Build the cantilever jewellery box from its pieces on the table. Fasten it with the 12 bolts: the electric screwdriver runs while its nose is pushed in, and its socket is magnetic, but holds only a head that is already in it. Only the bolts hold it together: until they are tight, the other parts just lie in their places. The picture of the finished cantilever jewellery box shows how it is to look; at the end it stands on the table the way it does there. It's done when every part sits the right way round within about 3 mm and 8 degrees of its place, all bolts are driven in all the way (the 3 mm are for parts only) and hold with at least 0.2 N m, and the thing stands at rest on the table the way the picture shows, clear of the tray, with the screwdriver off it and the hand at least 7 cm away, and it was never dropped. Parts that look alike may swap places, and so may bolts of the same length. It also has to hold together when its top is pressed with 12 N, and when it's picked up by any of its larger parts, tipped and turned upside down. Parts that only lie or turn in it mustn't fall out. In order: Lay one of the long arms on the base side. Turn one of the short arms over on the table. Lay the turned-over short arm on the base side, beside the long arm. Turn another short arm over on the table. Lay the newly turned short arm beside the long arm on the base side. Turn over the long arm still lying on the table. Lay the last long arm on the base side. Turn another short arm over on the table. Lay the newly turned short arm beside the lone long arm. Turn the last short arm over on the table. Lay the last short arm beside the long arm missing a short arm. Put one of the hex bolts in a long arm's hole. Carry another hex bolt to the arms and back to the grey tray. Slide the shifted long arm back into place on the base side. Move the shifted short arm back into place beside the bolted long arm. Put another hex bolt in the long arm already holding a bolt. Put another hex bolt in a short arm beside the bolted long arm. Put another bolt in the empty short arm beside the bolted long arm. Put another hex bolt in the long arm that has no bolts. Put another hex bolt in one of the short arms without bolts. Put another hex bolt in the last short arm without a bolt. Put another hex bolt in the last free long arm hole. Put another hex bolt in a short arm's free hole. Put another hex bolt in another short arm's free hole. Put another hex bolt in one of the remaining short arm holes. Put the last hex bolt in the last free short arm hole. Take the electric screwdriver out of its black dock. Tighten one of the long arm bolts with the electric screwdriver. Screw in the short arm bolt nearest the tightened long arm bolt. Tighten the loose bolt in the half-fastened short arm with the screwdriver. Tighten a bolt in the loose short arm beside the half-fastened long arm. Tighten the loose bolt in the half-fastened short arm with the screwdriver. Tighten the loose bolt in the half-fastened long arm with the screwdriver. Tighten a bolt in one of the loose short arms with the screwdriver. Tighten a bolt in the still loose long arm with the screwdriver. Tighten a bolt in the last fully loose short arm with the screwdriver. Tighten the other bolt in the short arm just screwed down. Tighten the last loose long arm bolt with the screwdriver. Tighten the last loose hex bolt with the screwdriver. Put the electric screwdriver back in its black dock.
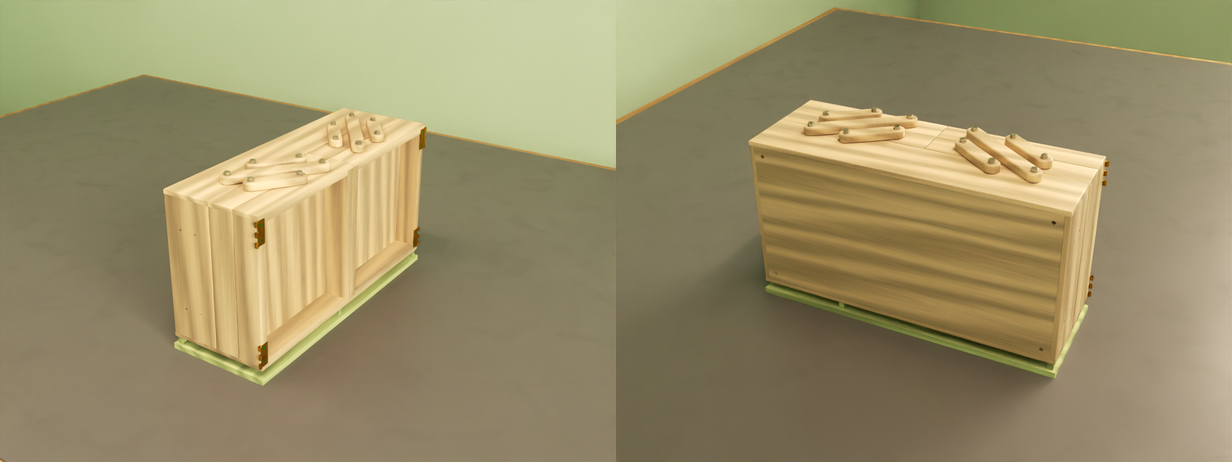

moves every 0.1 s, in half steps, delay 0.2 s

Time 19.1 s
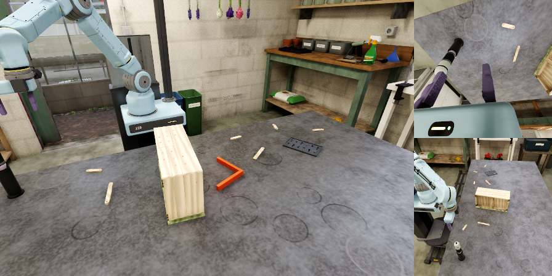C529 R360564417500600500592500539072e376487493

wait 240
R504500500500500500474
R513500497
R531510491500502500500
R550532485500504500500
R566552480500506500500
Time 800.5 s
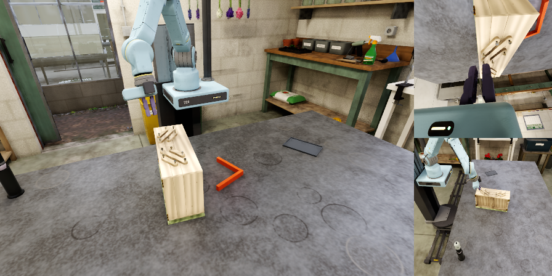C529 R449573420519593468589498546010e456473496

B500438500
B500435501
B500436501
B500438500
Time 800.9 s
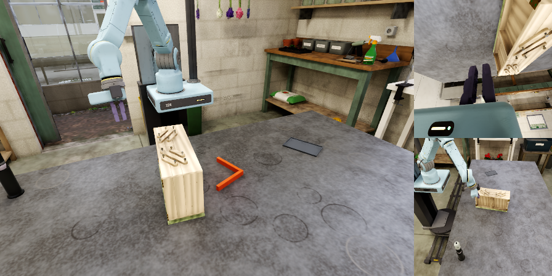C529 R424573409519593468589498546010e432473485

B500442500
B500447500
B500453500
B500462500
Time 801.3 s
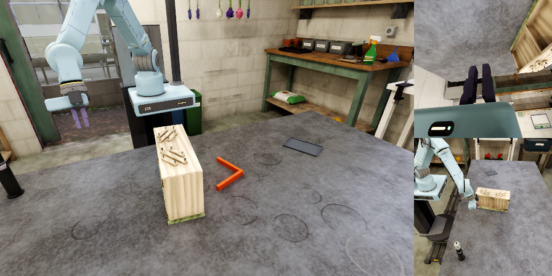C529 R399573398519593468588498547010e408473475

B500473500
B500484500
B500494500
hold
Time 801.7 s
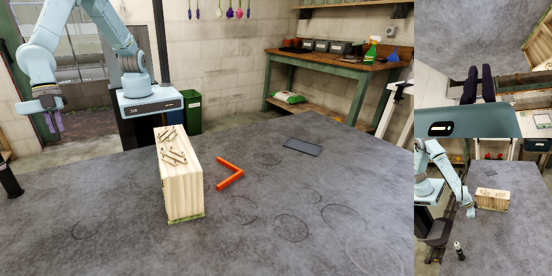C529 R389573394519593468588498547010e396473470

hold
hold
hold
hold
hold
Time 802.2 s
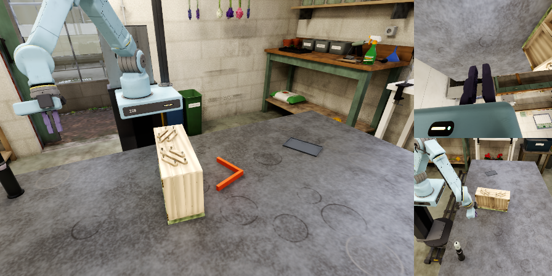C529 R389573394519593468588498547010e396473470

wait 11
R498500499500502500540
R492498498502512501540
R481498497505524503540
R466496496509540505540
R454496494512554504528
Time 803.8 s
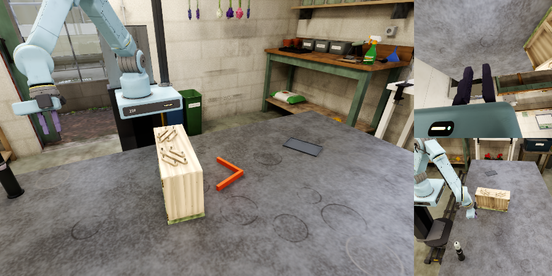C529 R387573394515594468592498538040e398473470

R447494493514562503500
R443496493517566502500
R445494494518568500500
R445494494517568497500
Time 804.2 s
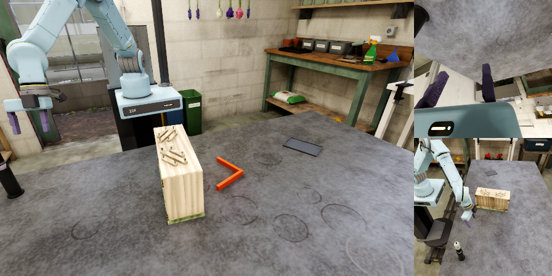C529 R376572393500597475600498494068e407477466

R446494495516568495500
R446494495515568492500
R446494492514570491500
R446494490512570490500
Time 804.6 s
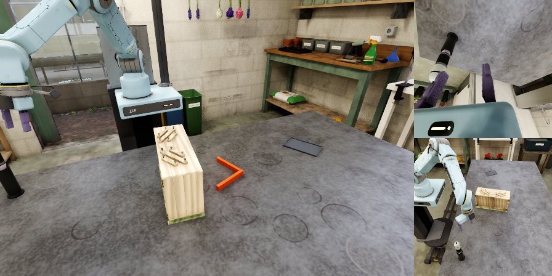C529 R366570392495599487587498451068e409485458

R446496490511568488500
R446496490509568487500
R448496491507568486500e453550474
R451494491506566485500
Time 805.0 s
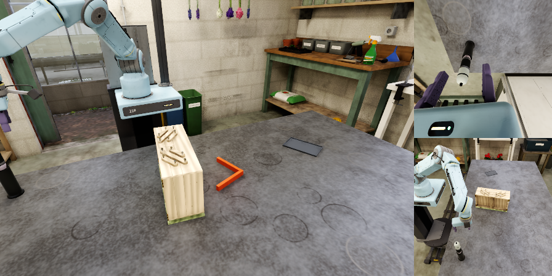C529 R354569390499600498550498414068e402496451

R449494490504568484500
R447494489500568482500
R450494488497568483500
R450492488497566483500
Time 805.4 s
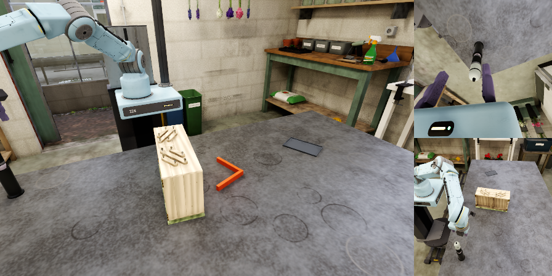C529 R343568387510599500501499400068e390505448

R454492490497562485500
R457492492495554488500
R470496493495538493500
R482500495496524495500
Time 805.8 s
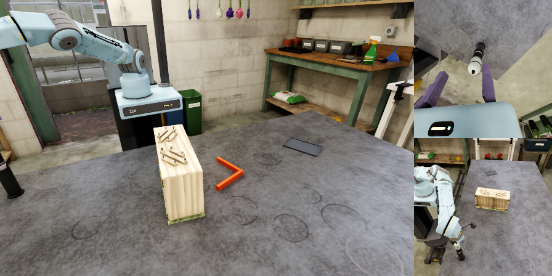C529 R333566385520598490454500411068e379510448

R490504497496512498500
R497506501498504499500
hold
R500502500
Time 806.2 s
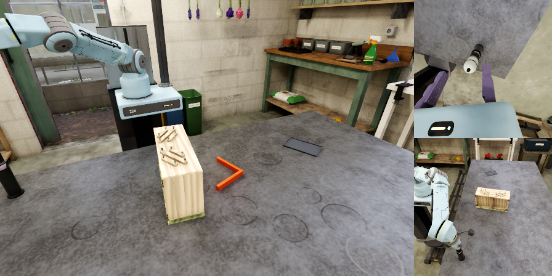C529 R329566384521597484440500420068e377510448

hold
hold
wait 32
R500500500500500500486
R501508512
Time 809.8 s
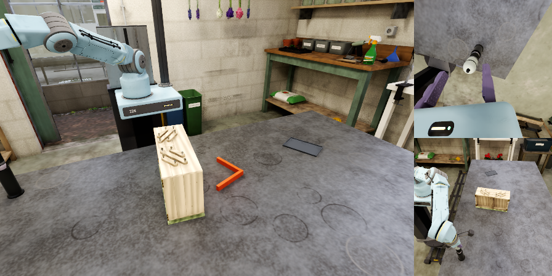C529 R329567384521597484440500420068e377510448

R502520526
R505538530
R505554525e523506490
R503562515
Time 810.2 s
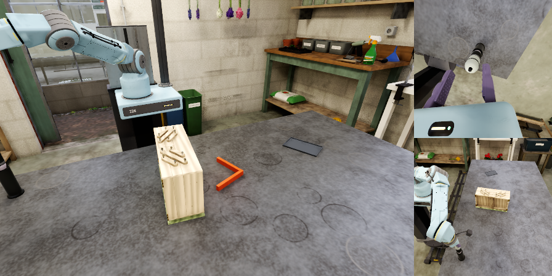C529 R330571388521597484440500420054e381508448

R501556507
R501546503
R500540500
R502526501
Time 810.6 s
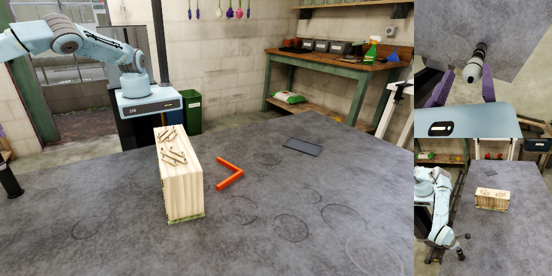C529 R330583391521597484440500420054e383512446

R503514504
R504506502
R502502501
R502502501500500500466
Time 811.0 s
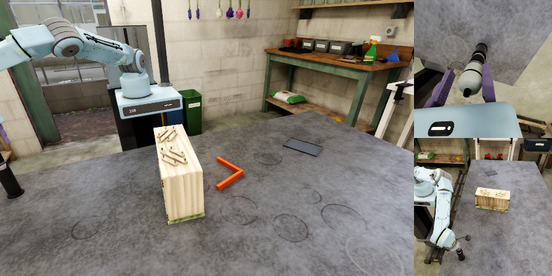C529 R331587391521597484440500420054e383514445

hold
R500500500
hold
hold
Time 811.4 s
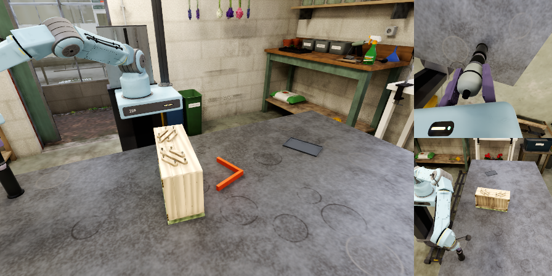C529 R331587391521597484440500420033e383514445

hold
hold
hold
hold
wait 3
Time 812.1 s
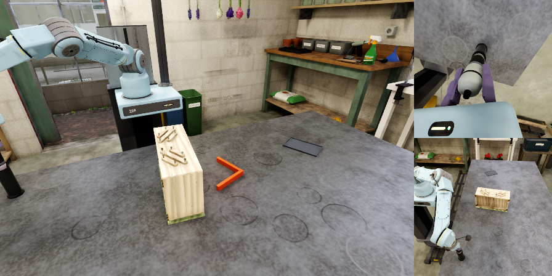C529 R331587391520597484440499420032e383514445

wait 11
R499492502
R499482502
R500466500
R501452498
R500430500
R499410502
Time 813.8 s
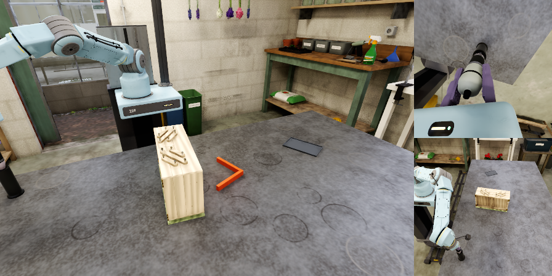C529 R331582391521597484440500420032e383511447

R500400500
R502402501e500464518
R507416504
R518438505500502500500
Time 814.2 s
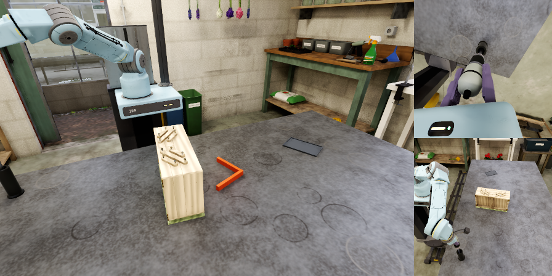C529 R331561391520597484440500420032e383502451

R541450508500506500500
R570458516500510500500
R587462522500512500500
R591464524501512498500
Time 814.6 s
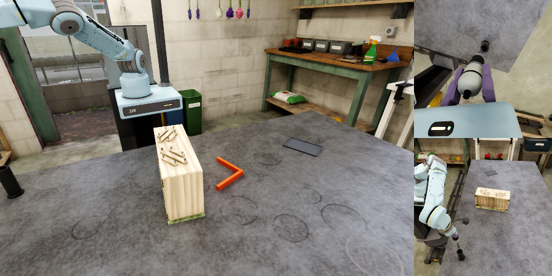C529 R337550392520597483438499422032e392493454

R589466523501512498500
R594466523501514498500e591460533
R595468524502514501500
R598470523502514501500
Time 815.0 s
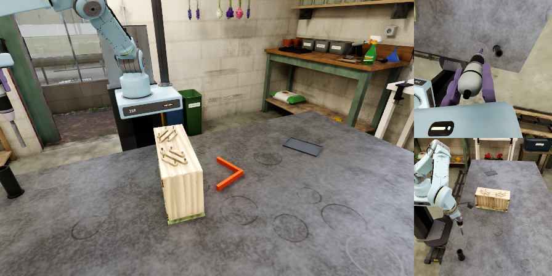C529 R359542398519596481430500429032e411482461

R598474523500514500500
R600478524500514500500
R600480524501512498500
R595484524501512498500
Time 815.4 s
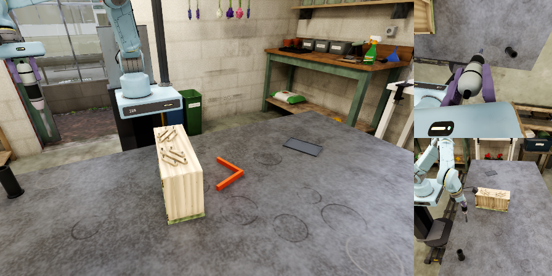C529 R380537403516597479423499437032e430476471

R581488521500512500500e568496542
R570494516500510500500
R572498517500510500500
R582498520501510498500
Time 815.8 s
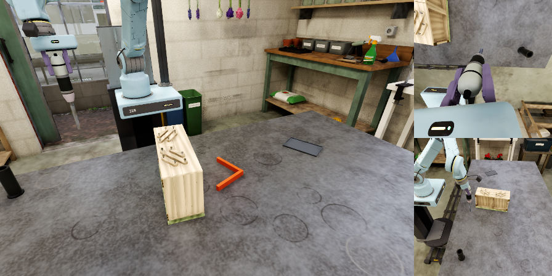C529 R397534408515596478418499443032e445474480

R594500523501512498500
R598502523502514501500
R600502524500514500500
R601502523500512500500e573528551
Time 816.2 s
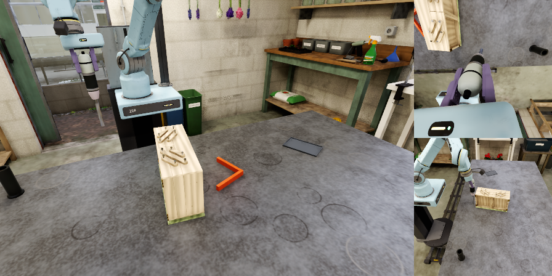C529 R415535412513596477413500450032e459475490

R600502524500512500500
R603502523500514500500
R604502524500514500500
R603504523500514500500
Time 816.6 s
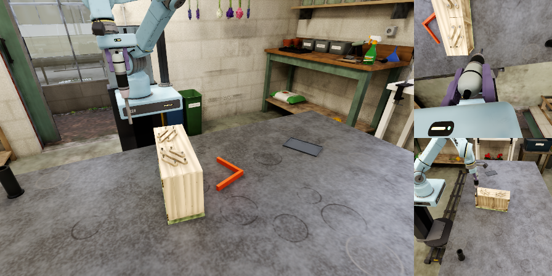C529 R440536418510597476408500460032e474482502

R593504521501512498500
R579502518500510500500
R556506513500508500500
R535514507
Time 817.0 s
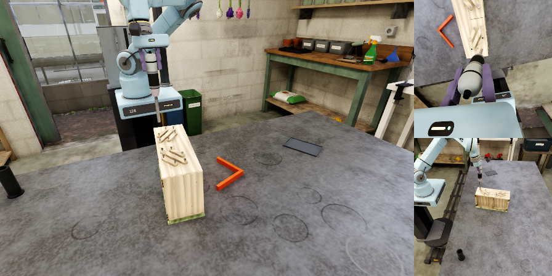C529 R459536422508597475405500468032e485490512

R515516501
R504514500
hold
R499500502
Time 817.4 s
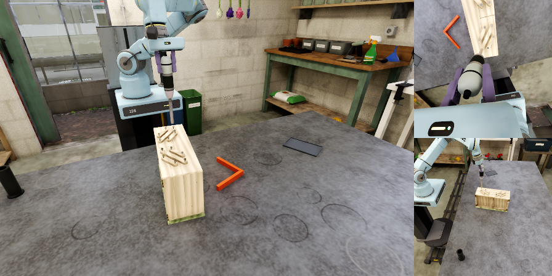C529 R465540423507597475404500471032e488493513

R499498502500502500500
hold
hold
hold
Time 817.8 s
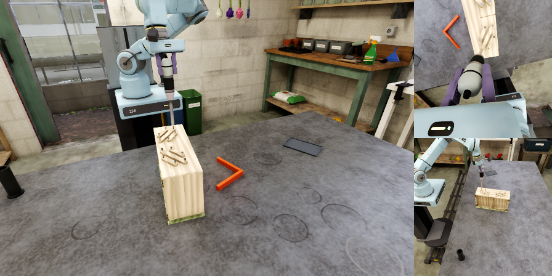C529 R465540423507597475404500472032e488493513

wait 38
R502500501
hold
R502498501
hold
hold
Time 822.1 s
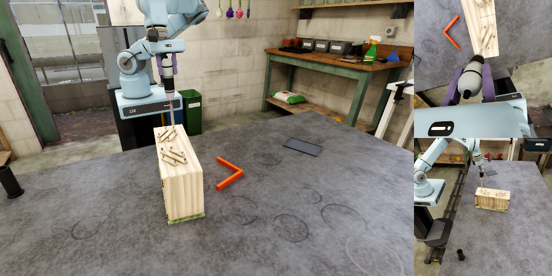C529 R466540423507597475404500472032e488494514

hold
hold
hold
R499500502
hold
R500498500
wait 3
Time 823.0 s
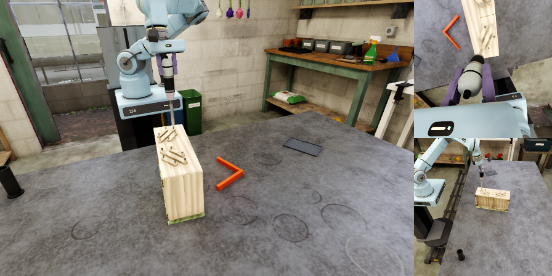C529 R466540423507597475404500472032e488494514

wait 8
R499500502
hold
R500498500
hold
hold
hold
hold
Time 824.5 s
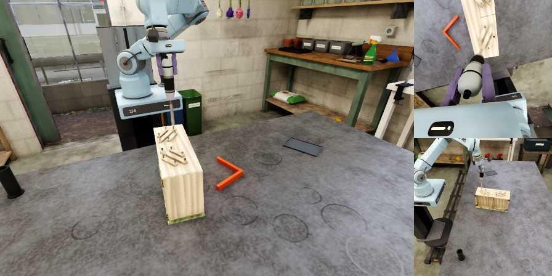C529 R465540424507597475404500472032e488494514

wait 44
Re487478504
hold
R499498502
R502500501
hold
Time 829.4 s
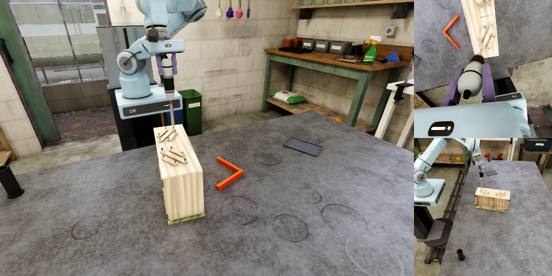C529 R466541424507597475404500472032e487491514

hold
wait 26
R500502500
R497506501
R497506501
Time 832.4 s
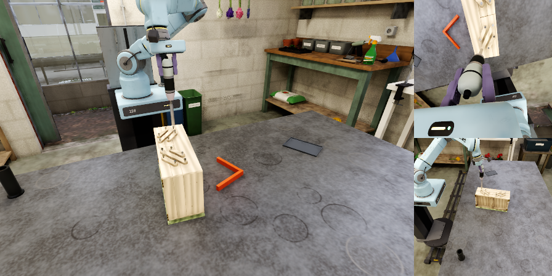C529 R466541424507597475404500472032e487491514

R499504502
R500504500
R500506500
R500506500
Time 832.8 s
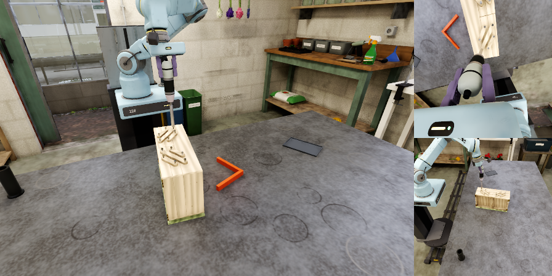C529 R465543424507597475404500472032e487492514

R500506500
hold
R501508498
R500508500
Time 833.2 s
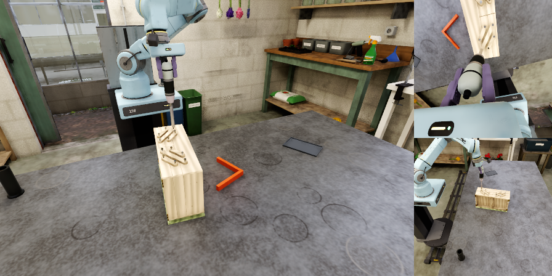C529 R465543424507597475404500472032e487492514

R502508501
R502508501
R503510499
hold
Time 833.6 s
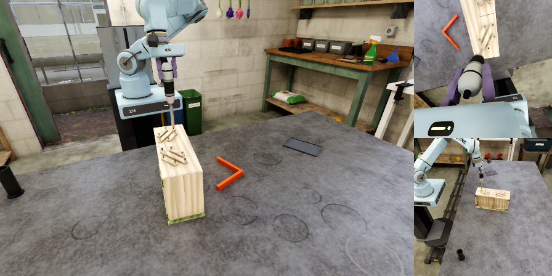C529 R465544424507596475404500472032e488492514

hold
R500510500
hold
R503510499500500500500
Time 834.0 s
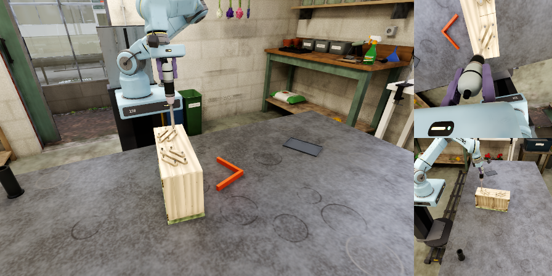C529 R465544424508596475404500472032e488493514

R503510499
hold
hold
hold
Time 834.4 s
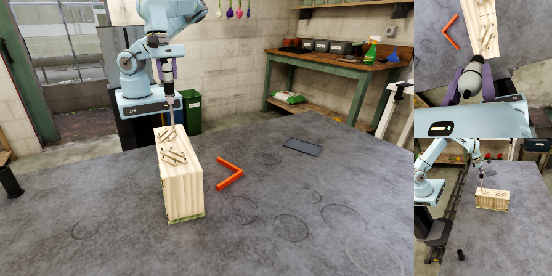C529 R465544424508597475404500472032e488493514

R503510499
hold
R502512501
hold
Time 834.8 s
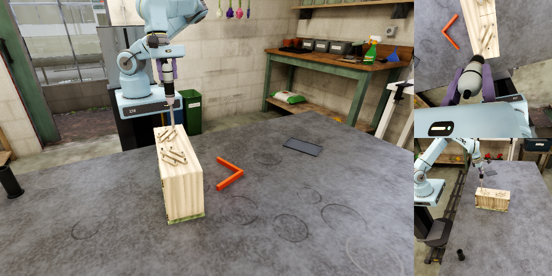C529 R465544424508597475404500472032e488493514

hold
hold
R501510498
hold
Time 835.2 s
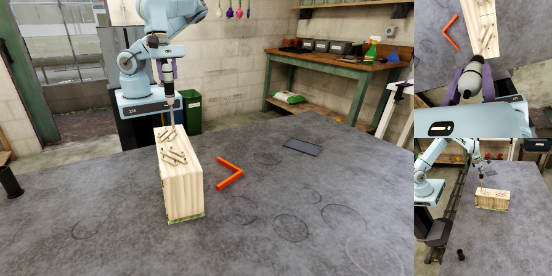C529 R465544424508596475404500472032e488493514

R503510499
hold
R503512499
hold
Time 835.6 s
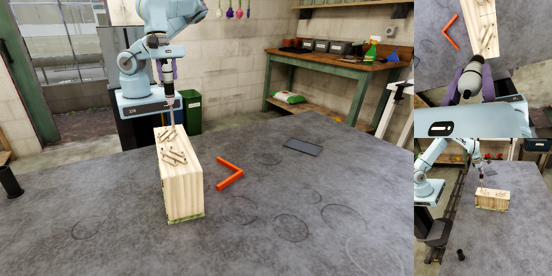C529 R465544424508596475404500472032e488493514

hold
hold
hold
hold
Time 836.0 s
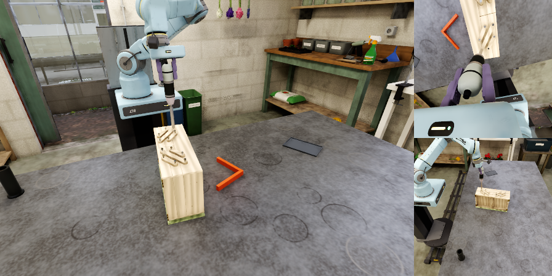C529 R465545424508597475404500472032e488493514

hold
hold
hold
hold
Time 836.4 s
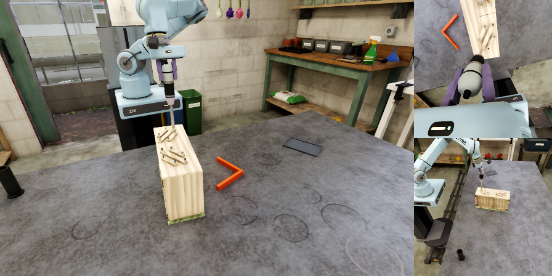C529 R465545424508597475404500471032e488493514

hold
R502512501
hold
hold
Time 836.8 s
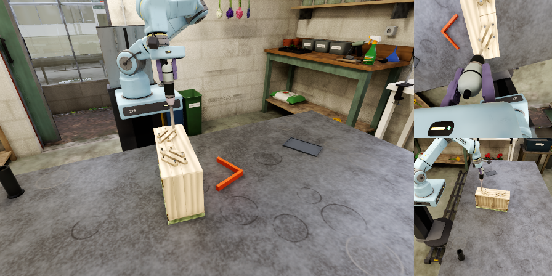C529 R465545424508596475404500472032e488493514

hold
hold
hold
hold
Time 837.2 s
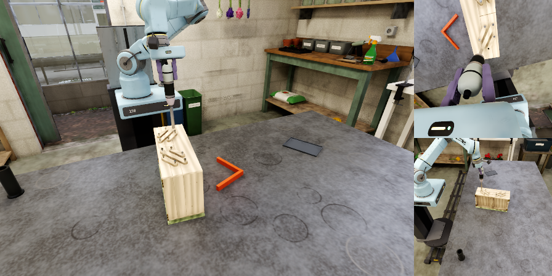C529 R465545424508596475404500472032e488493514

hold
hold
R503512499
hold
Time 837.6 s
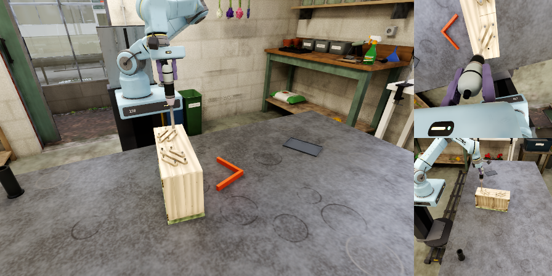C529 R465545424508596475404500472032e488493514

hold
hold
hold
Re443422507
